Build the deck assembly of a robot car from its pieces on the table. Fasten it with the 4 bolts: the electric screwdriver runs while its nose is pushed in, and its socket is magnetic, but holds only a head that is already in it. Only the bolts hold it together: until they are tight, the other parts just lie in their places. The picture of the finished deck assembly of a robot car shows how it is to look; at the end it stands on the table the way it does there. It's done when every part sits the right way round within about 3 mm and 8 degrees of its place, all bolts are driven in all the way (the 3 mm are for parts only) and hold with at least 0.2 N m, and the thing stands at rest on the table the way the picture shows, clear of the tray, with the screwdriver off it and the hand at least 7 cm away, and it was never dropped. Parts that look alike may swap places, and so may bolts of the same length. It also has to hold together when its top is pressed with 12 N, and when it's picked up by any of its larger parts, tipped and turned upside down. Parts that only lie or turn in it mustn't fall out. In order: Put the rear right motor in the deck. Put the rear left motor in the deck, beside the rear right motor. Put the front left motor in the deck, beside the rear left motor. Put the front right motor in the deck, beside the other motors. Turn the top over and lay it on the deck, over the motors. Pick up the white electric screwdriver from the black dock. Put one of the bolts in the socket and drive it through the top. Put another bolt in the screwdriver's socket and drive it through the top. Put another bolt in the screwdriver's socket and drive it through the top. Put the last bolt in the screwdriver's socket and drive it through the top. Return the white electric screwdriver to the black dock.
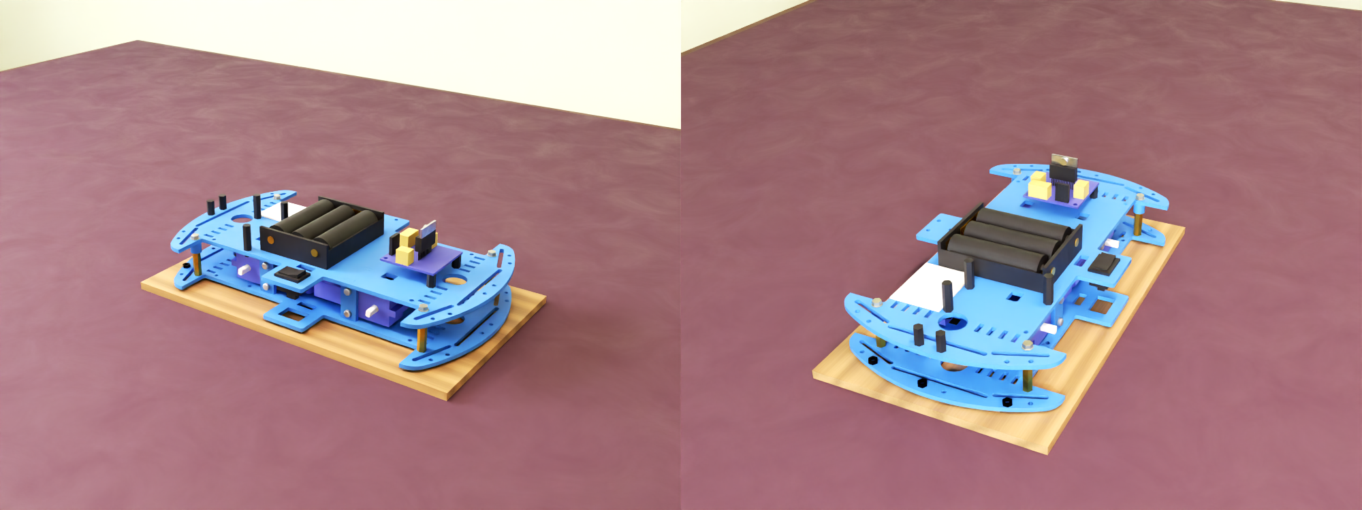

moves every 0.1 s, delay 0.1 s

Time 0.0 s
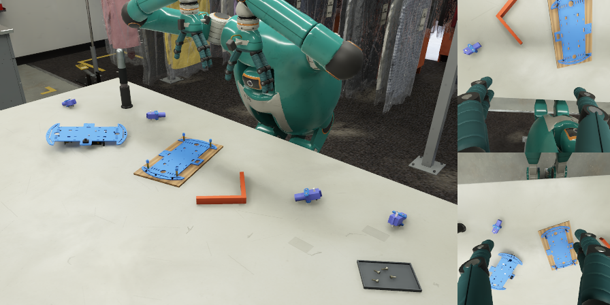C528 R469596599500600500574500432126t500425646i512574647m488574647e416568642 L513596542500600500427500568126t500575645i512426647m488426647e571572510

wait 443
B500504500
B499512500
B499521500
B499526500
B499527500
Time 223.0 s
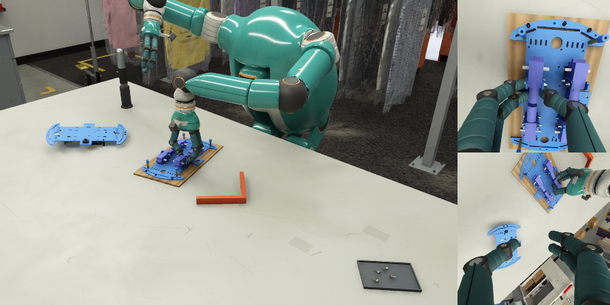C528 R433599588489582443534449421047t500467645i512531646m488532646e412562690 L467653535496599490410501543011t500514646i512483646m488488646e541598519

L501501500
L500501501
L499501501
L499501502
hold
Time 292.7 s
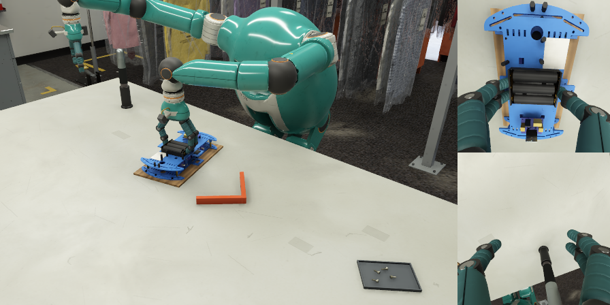C528 R365609630500600501460499592102t500440646i512559647m488558646e410568687 L461645540501600501410500544070t500544645i512457646m488457647e533586522

R521490515500492500500t500505500i500488500m500488500 L500492500t500504500i500496500m500496500
R521490515500492499500t500505500i500490500m500495500 L501484500t500510500i500490500m500490500
R521490515500492499500t500507500i500495500m500496500 L501477500i500492500
R521489516500492500500t500509500i500497500m500497500 L501474499
R521489517500492500500t500500499i500497500 L506479492i500498500
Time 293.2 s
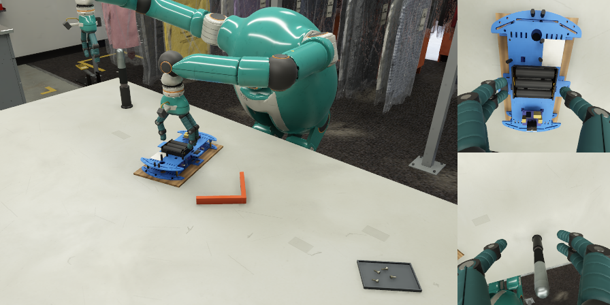C528 R376603638500600500447500585080t500448646i512545647m488546646e414566699 L461639540501600501410500544088t500553645i512448647m488448647e533583522

R521489516500492499500t500509499i500489499m500489499 L512488485
R521490515500492499500t500520498i500482498m500482498 L515493482
R521490516500492499500t500526496i500481497m500481497 L516494481
R522489517500491500500t500496501i500508501m500508501 L516495481499500500500
R522489517500491500500 L516496482
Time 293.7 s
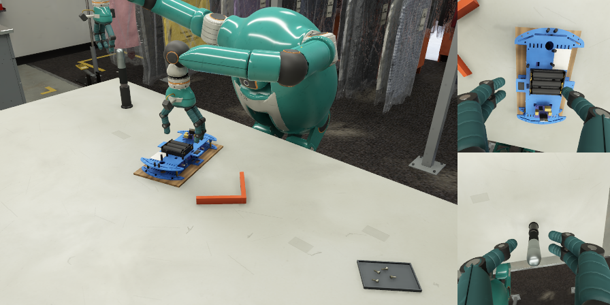C528 R387597647500600500435500576042t500469644i512528645m488528645e419564710 L467632533500600501410500544091t500555645i512446647m488446647e540579519

R518490514500493499500t500485502 L514497485
R514493510500495499500 L511497488
R507497505 L506498493
R502499502
hold
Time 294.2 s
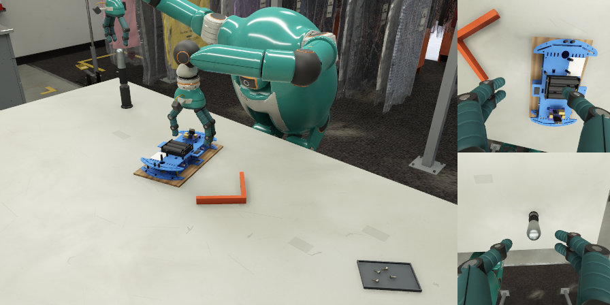C528 R396593654499600500426500568069t500456646i512542647m488542647e424564717 L473630526500600500410500544091t500555645i512446647m488446647e547578516

hold
hold
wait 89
R500504500
R500512499
R501523499
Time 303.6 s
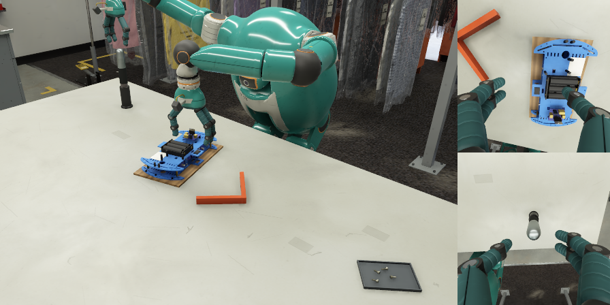C528 R396594654500600500426500568069t500456646i512542647m488543647e424564717 L473630525500600500410500544091t500555645i512446647m488446647e547578516

R501532500
R501538500
R501540499
R501537499500500500500
R500531500
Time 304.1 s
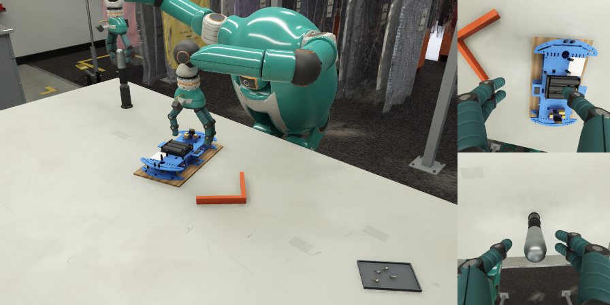C528 R396611653500600500426500568069t500456646i512542647m488543647e427564720 L473630526500600500410500544091t500555645i512446647m488446647e547578516

R500523500
R500515500
R499510500
R499508500
R500507500
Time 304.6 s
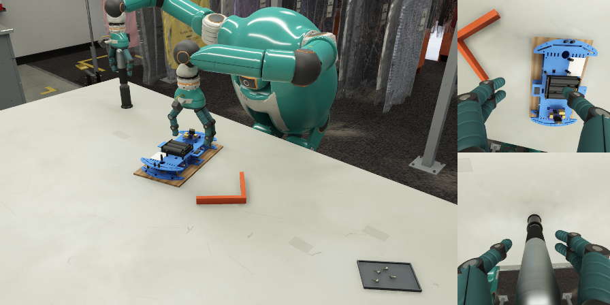C528 R396623653500600500426500568069t500456646i512542647m488543647e427564721 L473630526500600500410500544091t500555645i512446647m488446647e547578516

R500506501
R500506501
hold
Rt500508500i500492500m500492500
Rt500512500i500488500m500488500
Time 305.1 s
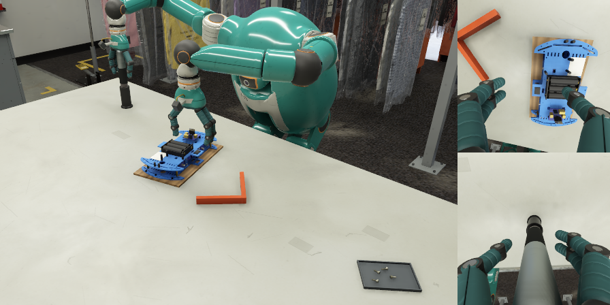C528 R396624653499600500426500568069t500456646i512542647m488542647e427564721 L474630525500600500410500544091t500555645i512446647m488446647e547578516

Rt500512500i500488500m500488500 L499500500
Rt500512500i500488500m500488500
Rt500512500i500488500m500488500
Rt500513500i500487500m500488500
Rt500513500i500487500m500488500
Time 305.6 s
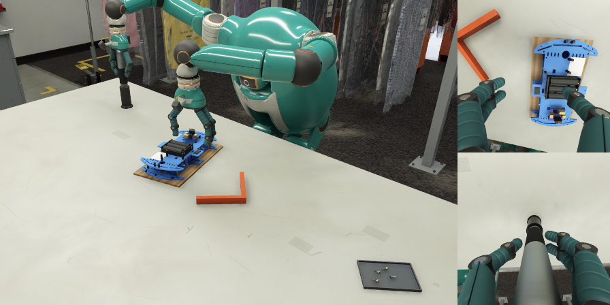C528 R396624653499600500426500568032t500475646i512524647m488524647e427564721 L473630525500600500410500544091t500555645i512446647m488446647e547578516

Rt500504499i500497499m500497499
Rt500512494i500490495m500491496
Rt500523488i500482491m500483492
Rt500527486i500478491m500479491
Rm500480492
Rt500527487i500478491m500479492
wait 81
Rm500478491
hold
hold
hold
hold
hold
hold
hold
hold
hold
hold
hold
hold
hold
hold
hold
hold
hold
hold
hold
hold
hold
hold
hold
Lt500501500i500499500
Lt500505501i500495501m500495501
Lt500512502i500488501m500488501
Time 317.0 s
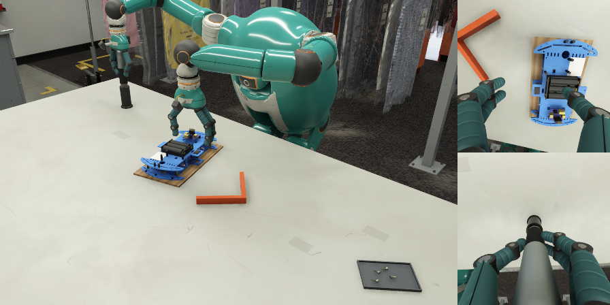C528 R396624653499600500426500568021t500481645i512519646m488519646e427564721 L473630525500600500410500544092t500555645i512446647m488446647e547578516

Lt500515501i500485501m500487501
Lt500513499i500488499m500487499
Lt500509499i500491499m500491499
hold
hold
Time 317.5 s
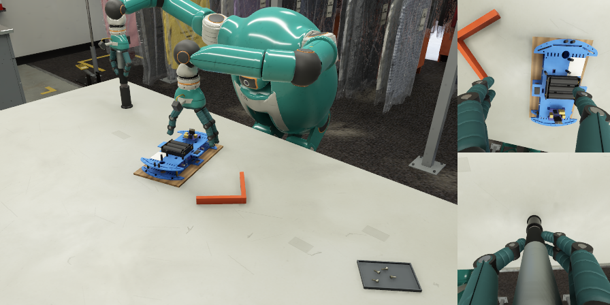C528 R396624653499600500426500568021t500481645i512519646m488519646e427564721 L473630525500600500410500544126t500575646i512426647m488426647e547578516

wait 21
Ri500478492
R500501501 L502501498t500493500i500507500m500507500
R500493501 L507502492t500488500i500512500m500512500
R500481501 L515504485i500511499m500511499
R501468500 L525505477500501500500t500492499i500510499m500510499
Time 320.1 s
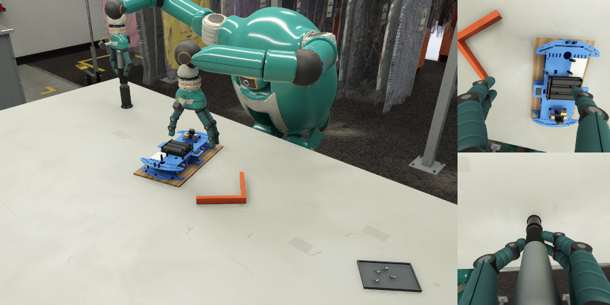C528 R396622654500600500426500568021t500480645i512519647m488519646e428564721 L475631523500600500410500544114t500566646i512435647m488435647e551579515

R501460499 L531507471t500493500i500511500m500511500
R500458499 L530507471t500494499i500512500m500512500e530499494
R500460498500499500500 L527507473t500494499i500513500m500512500
R501462494500498500500 L526506475500501500500t500493500i500512497m500512497
R503469487501496500500 L526506475t500492500i500512491m500512491
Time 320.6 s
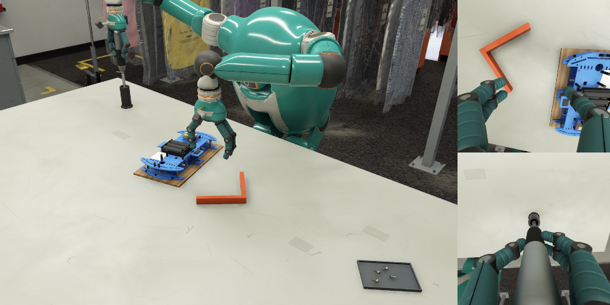C528 R396602653500600500426500567021t500480645i512519647m488519646e425563718 L490634509500600500411500545086t500556645i512452646m488452646e566579512

R504482478501492500500m500479491 L526505475t500491500i500514485m500513485
R504493472500490500500i500478491 L526506474t500491498i500512488m500511488
R504499471500489500500e487498477 L526507474t500491494i500510493m500511493
R504500470500489500500 L526506474500501500500t500491490i500510497m500510497
R505499468500488500500 L526506474t500489487i500511499m500510499
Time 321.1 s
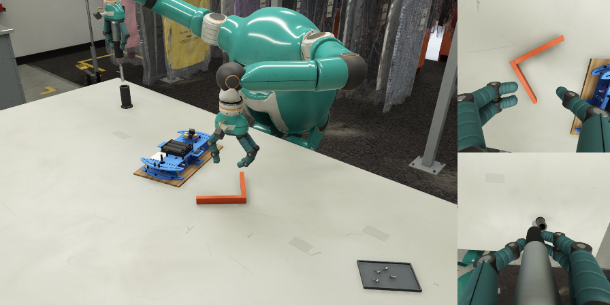C528 R398595640500600500416500554021t500481645i512519647m488519646e417563706 L505637495500600500411500546053t500542642i512472631m488472631e578580512

R505500467500488500500 L526506474t500489489i500512499m500512499
R505499467500488500500 L525505473t500491494i500505500m500505500
R505499467500488500500 L525505474t500493498i500505500m500505500
R505499468499488500500 L524505475499501500500t500494500m500503500
R505499469499489500500 L525505475t500493500i500502500
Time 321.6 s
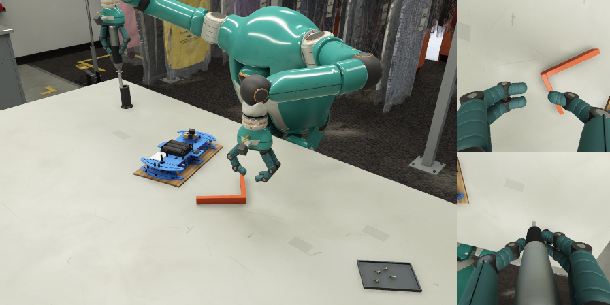C528 R400595624500600501407500536021t500481645i512519647m488519646e412563692 L517640482500600501412500547028t500528629i512483631m488482631e585580513

R505499470500489500500e496497473 L527505475t500493500
R505499470500489500500 L528506475t500494500e509498502
R504498470500489501500e497499471 L526507476500501500500t500495500
R504499468499488501500 L524506475t500499500i500501500m500501500e504500501
R505502466500487500500 L527510475t500497498i500503499m500503499
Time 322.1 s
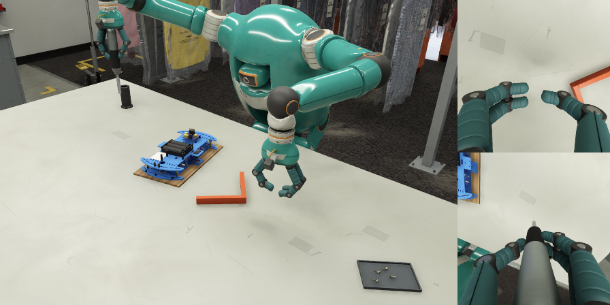C528 R403594607499600500401499516021t500481645i512519647m488519646e410561677 L531642469499600500412500548017t500519630i512485631m488485630e591580514

R505494467499488500500 L527502471t500495497i500505498m500505498
R504502475501491500500 L531511471500501499500t500498500i500499500m500499500
R502498482500494500500 L528506471
R501498492499497500500 L522505479
L513503487
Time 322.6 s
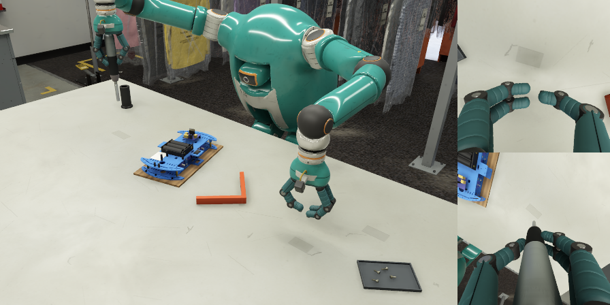C528 R405595592500600501400500497021t500481645i512519647m488519646e410561662 L546647454500600501413500549012t500515629i512486630m488486630e590583514

R501499501 L506501494
hold
R500499500
hold
hold
hold
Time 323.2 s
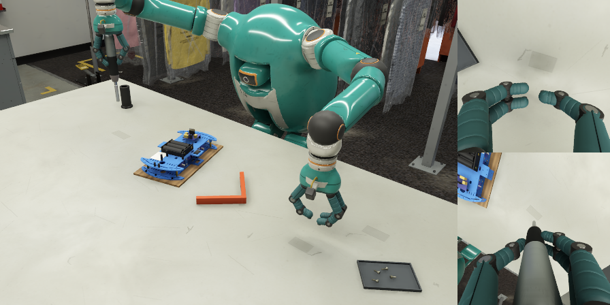C528 R405595592500600500400500496021t500481645i512519647m488519646e410562662 L550648450500600500413500549013t500516629i512485630m488485630e589584513

B500503500
B500507500
B500513500
B500519500
B501524500
B501527500
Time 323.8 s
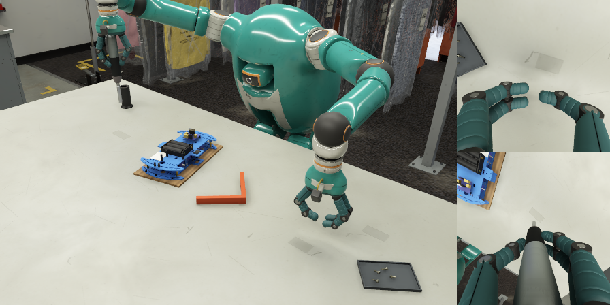C528 R409595589500600500400500496021t500481645i512519647m488519646e414562659 L553647447500600500413500549013t500516629i512485630m488485630e593584510

B501531499
B500534499
B500535500
B500536500
Ri500478490 B501536500
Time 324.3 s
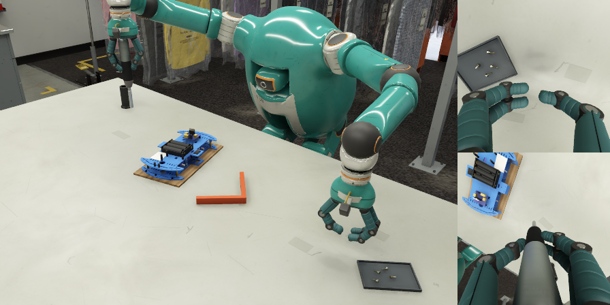C528 R421595577500600500400500496021t500481645i512519647m488519646e426562647 L566648435500600500413500549013t500516629i512485630m488485630e605584498

B501535499
B501533499
B500530500
B500527500
B500523500
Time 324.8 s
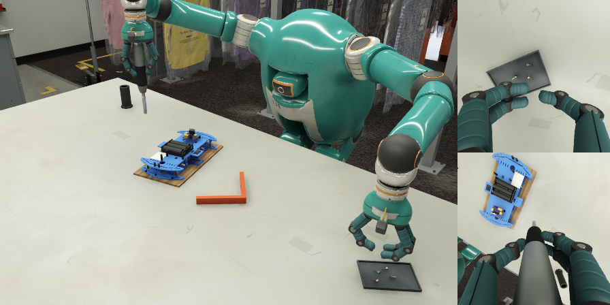C528 R436595563500600500400500496021t500481645i512519647m488519646e442562633 L580648421500600500413500549013t500516629i512485630m488485630e621584483

B501518500
B501512500
L499499501 B500506500
hold
hold
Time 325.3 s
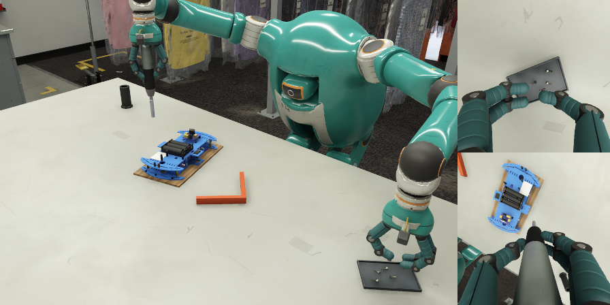C528 R441595558500600500400500496021t500481645i512519647m488519646e446561629 L585648416500600500413500549013t500516629i512485630m488485630e625584479

hold
hold
hold
hold
hold
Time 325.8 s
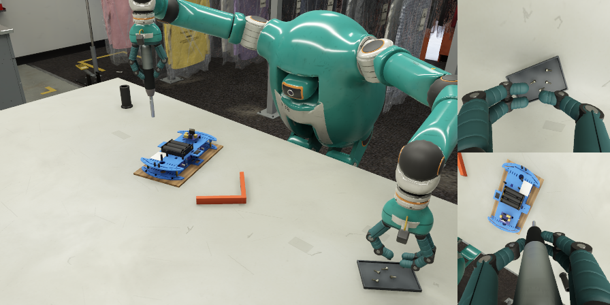C528 R441595559500600500400500496021t500480645i512519647m488519646e446562629 L585648417500600500413500549013t500516629i512485630m488485630e625584479

hold
hold
hold
Rt500526487
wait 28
L501503501
L503509502
L504513503
L503514504
L502510503
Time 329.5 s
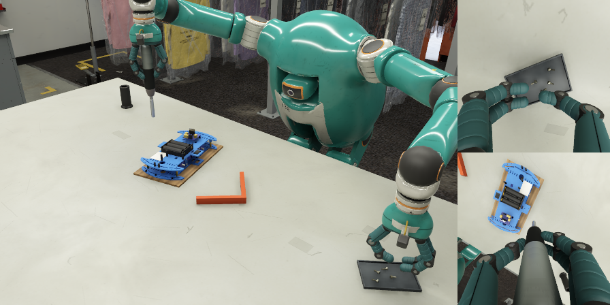C528 R441595559500600500400500496021t500480645i512519647m488519646e446562629 L586652418500600500413500549013t500516629i512485630m488485630e626585480

L501505501
hold
L500500500
hold
hold
hold
hold
hold
Ri500477490
hold
hold
hold
hold
hold
hold
hold
hold
hold
Rm500480492
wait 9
L501504500500499500500
L501509500500498500500
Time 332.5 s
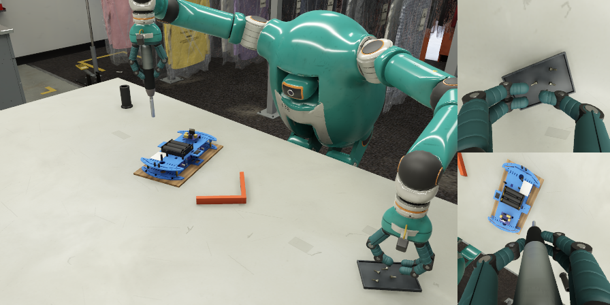C528 R441595559500600500400500496021t500480645i512519647m488519646e446562629 L586654418500600500413500549013t500516629i512485630m488485630e627585480

L501512500
L501511500500499500500
L500509500
L500508501
L500505501
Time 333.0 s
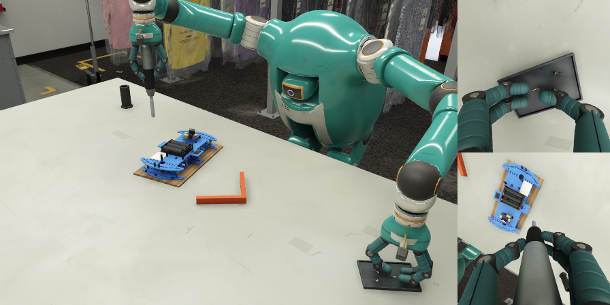C528 R441595559500600500400500496021t500480645i512519647m488519646e446562629 L587659418500600500412500547013t500516629i512485630m488485630e627588480

hold
Lt500499500i500501500m500501500
L500500500t500495500i500504500m500504500
hold
Lt500496500i500505500m500504500
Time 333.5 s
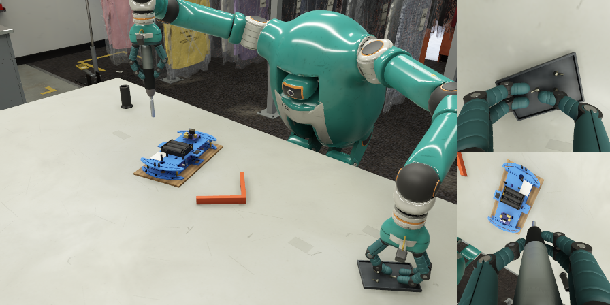C528 R441595559500600500400500496021t500480645i512519647m488519646e446562629 L587660418500600500412500547009t500513629i512487630m488487630e627588480

Lt500497500i500505500m500505500
Lt500497500i500505500
Lt500497500i500505500m500505500
Lt500496500i500504500m500504500
Lt500501500i500501500m500501500
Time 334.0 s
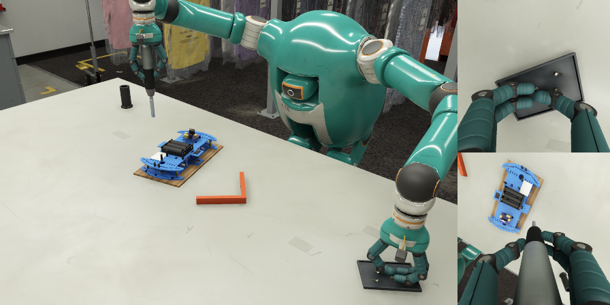C528 R441595559500600500400500496021t500480645i512519647m488519646e446562629 L587660418500600500412500547000t500508629i512494630m488493630e627588480

Lt500498498i500502499m500502499
Lt500495497i500504498m500504498
Lt500493496i500505497m500505497
Lt500496498i500504498m500503498
L500497500t500498499i500502499m500501499
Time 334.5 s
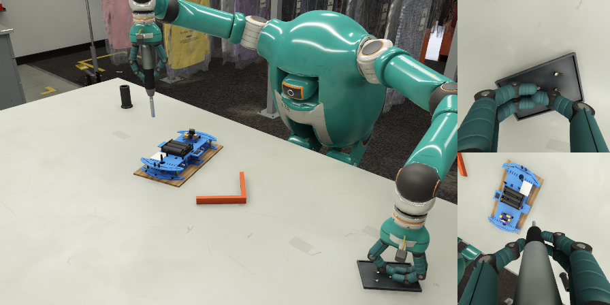C528 R441595559500600500400500496021t500480645i512519647m488519646e446562629 L587660418500600500412500547000t500505628i512496629m488497629e627588480

L500492501i500503499m500502500
L499489500t500497498m500502499
L499488500t500496498m500503499
L500492500i500504498m500503498
Lt500495497m500504498
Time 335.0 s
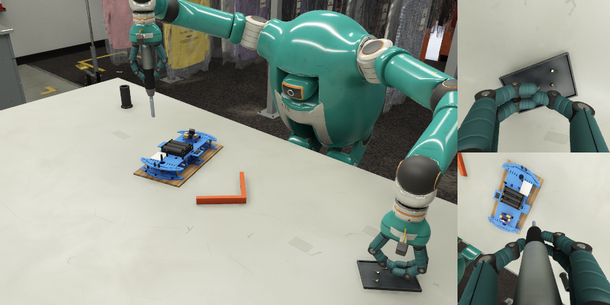C528 R441595559500600500400500496021t500480645i512519647m488519646e446562629 L586656418500600500412500547000t500505628i512496630m488497629e627586480

Li500505498
L500500500t500495497
hold
hold
Li500504498
hold
hold
Rt500526488
hold
hold
hold
hold
hold
hold
hold
hold
hold
hold
hold
Ri500477489
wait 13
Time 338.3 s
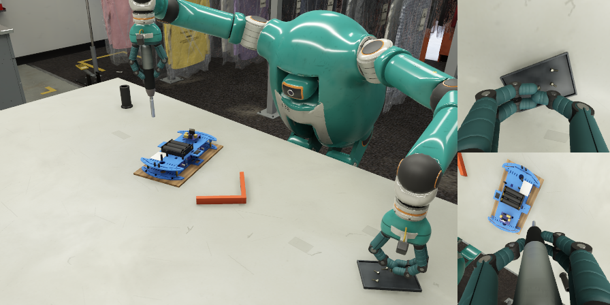C528 R441595559500600500400500496021t500480645i512519646m488519646e446562629 L586655418500600500412500547000t500505629i512497630m488498629e627586480

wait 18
L500499500
R504499496500501498500 L499494502500500501500
R510500490499501495500e502495494 L498488505
R519502482498502492500 L491486516501502504500
R525502475497503489500 L481489529502505507500
R525504474498504488500e503504481 L478492535502506508500
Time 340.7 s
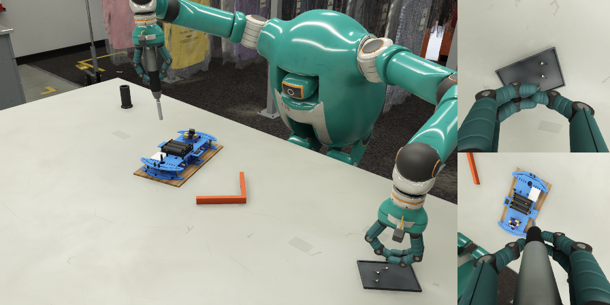C528 R448596551511599497401511499021t500480645i512519646m488519646e447561624 L582650425495600501414495550000t500505629i512497630m488498629e633582481

R523502477498504489500 L478492534502505508500
R522501479498503489500 L481492532502504508500
R523502477498503489500 L482492530502504508500
R524504475498503489500 L482492528501504508500
R524504476498503489500 L482493528501504507500
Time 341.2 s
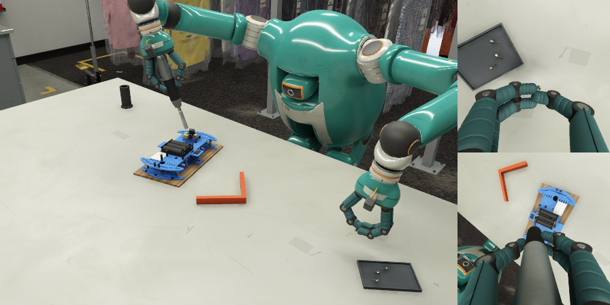C528 R460598540529595494405530504021t500480645i512519646m488519646e448564616 L572646441482598504419483557000t500505629i512497630m488498629e640579484

R522503478498503489500 L482493529501504507500
R521502480498503489500 L481493531501505508500
R522502478499503489500e505506484 L481494530501505508500
R523502475499503489500 L481495527501504507500
R524502474498503489500 L481494527501504507500m500503499
